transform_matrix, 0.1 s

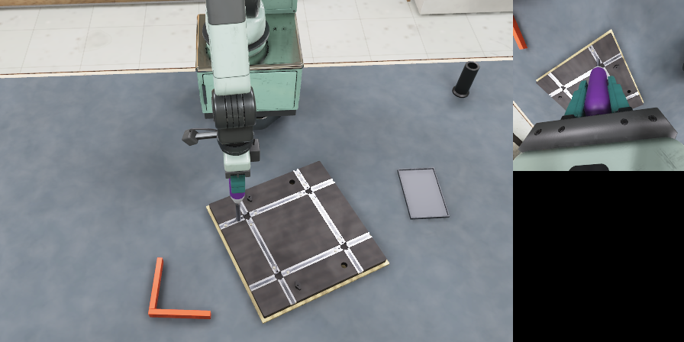R 388 -39 189, 0 0 -100, -100 -4 0, 34. Camera 1001 -31 1071, -58 3 -81, 5 100 0
matrix: 0.039 -0.999 -0.002 0.388 -0.999 -0.039 -0.001 -0.039 0.000 0.002 -1.000 0.189; gripper: 0.034

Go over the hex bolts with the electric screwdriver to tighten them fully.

matrix: 0.039 -0.999 0.000 0.388 -0.999 -0.039 -0.002 -0.039 0.002 0.000 -1.000 0.186; gripper: 0.025
